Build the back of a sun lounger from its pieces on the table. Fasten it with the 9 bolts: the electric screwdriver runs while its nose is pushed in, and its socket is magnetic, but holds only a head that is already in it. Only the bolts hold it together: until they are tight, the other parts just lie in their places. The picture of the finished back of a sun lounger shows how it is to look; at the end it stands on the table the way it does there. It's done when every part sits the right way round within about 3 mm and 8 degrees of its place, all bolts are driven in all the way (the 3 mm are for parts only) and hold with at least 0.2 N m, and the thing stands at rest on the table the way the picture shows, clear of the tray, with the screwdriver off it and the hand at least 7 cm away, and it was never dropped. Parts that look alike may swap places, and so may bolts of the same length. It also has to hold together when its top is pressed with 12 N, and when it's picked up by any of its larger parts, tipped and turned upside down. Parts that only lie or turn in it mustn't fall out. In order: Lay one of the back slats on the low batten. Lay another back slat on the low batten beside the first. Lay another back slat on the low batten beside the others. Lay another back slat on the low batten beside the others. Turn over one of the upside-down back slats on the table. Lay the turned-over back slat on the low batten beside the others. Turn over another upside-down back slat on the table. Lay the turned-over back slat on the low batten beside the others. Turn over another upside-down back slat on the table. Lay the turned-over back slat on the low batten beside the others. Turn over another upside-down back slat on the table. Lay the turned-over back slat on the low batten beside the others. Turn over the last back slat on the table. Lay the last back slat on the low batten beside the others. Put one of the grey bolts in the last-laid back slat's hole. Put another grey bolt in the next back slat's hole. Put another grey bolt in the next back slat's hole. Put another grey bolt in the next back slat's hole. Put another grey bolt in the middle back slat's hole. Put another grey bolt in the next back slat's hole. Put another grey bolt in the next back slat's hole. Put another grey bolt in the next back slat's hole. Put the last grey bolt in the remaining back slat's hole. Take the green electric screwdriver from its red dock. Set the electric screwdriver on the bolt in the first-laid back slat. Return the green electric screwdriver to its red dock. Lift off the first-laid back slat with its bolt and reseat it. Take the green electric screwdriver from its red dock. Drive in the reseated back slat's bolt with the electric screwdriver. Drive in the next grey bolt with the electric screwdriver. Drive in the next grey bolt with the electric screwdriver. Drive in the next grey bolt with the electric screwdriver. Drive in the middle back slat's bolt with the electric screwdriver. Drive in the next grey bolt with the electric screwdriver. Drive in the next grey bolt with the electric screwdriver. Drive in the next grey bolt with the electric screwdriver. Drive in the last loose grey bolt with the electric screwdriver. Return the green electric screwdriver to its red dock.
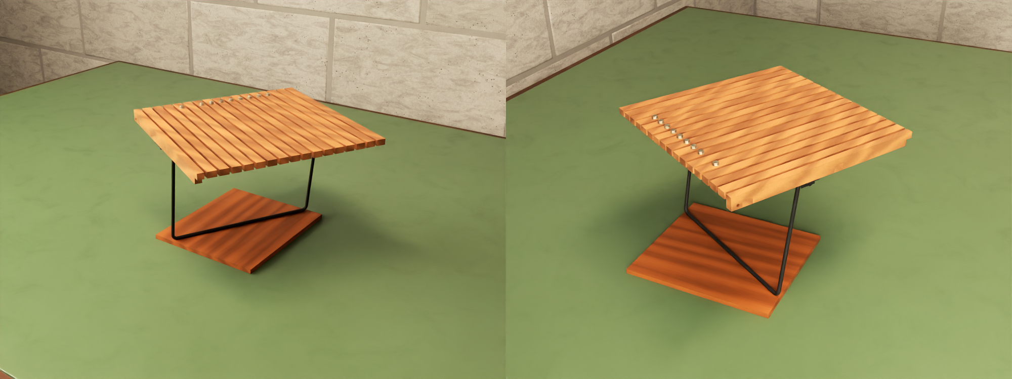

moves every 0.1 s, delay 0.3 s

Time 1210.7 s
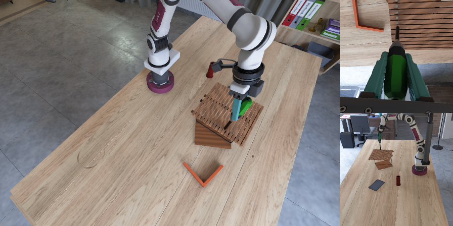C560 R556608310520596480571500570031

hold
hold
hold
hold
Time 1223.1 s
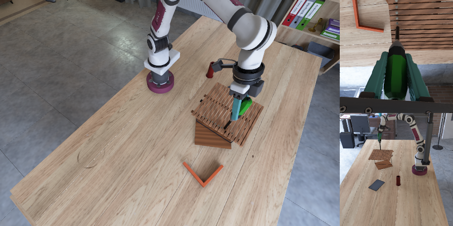C560 R556608311519596480571501570031

hold
hold
hold
hold
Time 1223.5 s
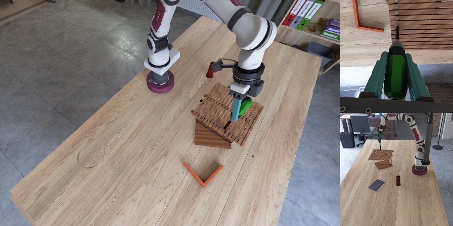C560 R556608311519596480571501570031

hold
hold
hold
hold
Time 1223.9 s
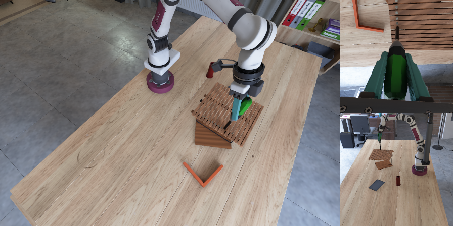C560 R556608311519596480571501570031

hold
hold
hold
hold
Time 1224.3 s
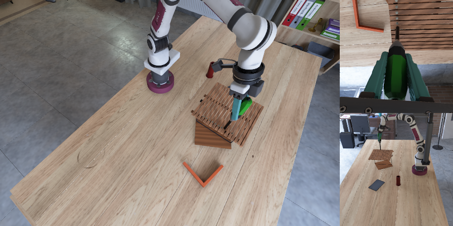C560 R556608311519596480571501570031

hold
hold
hold
hold
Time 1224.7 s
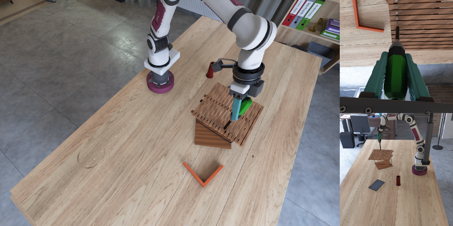C560 R556608311519596480571501570031

hold
hold
hold
hold
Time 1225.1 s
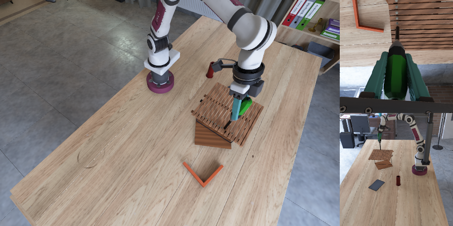C560 R556608311519596480571501570031

R501500499
hold
R501499499
hold
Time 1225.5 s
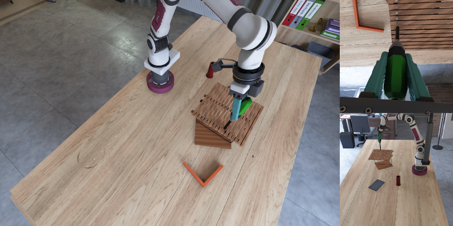C560 R556608311519596480571501570031

R501499499
hold
hold
R501499499
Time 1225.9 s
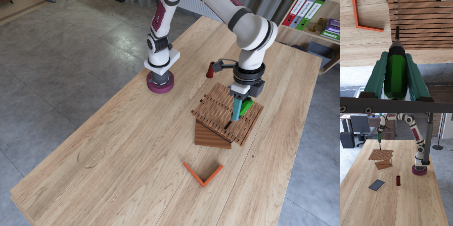C560 R557608310519596480571500570031

hold
hold
hold
hold
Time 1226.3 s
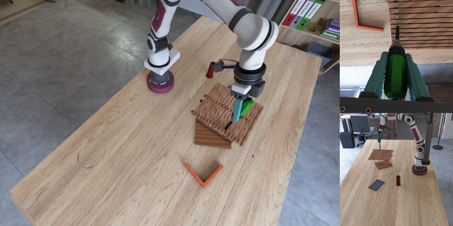C560 R557608310519596480571500570031

hold
hold
hold
hold
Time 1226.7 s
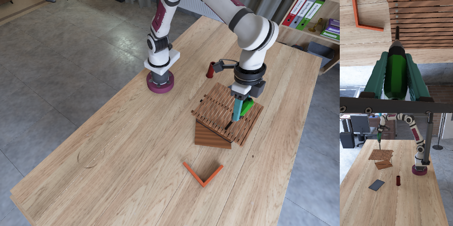C560 R557608310520596480571500570031

hold
hold
hold
hold
